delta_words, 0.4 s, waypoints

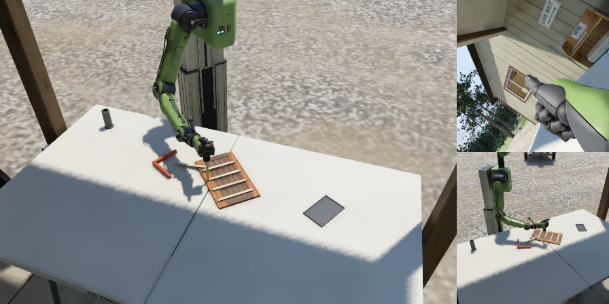R -38 979 1183, 96 -13 -24, -25 -11 -96, 0, tips 65 95 80, 23 35 62, 5 31 58, -11 29 55. Base. Camera 1197, -1 65 76, 100 1 0

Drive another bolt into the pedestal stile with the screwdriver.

R left 1 down 1 tipaway 0t500500500i499503498m500505498r500503496 B500500500
